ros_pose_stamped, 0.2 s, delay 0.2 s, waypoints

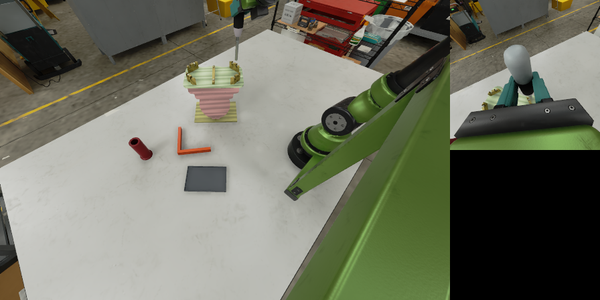R 413 4 1124, 81 -30 -51, -34 -94 0, 32. Camera 28 452 1291, 36 -36 -86, -71 -71 0
pose: {position: {x: 0.4130, y: 0.0044, z: 1.1244}, orientation: {x: 0.855, y: -0.150, z: 0.489, w: 0.087}}
gripper: {position: 0.0320}

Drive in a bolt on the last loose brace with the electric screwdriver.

pose: {position: {x: 0.4201, y: 0.0115, z: 1.1224}, orientation: {x: 0.854, y: -0.150, z: 0.490, w: 0.087}}
gripper: {position: 0.0225}
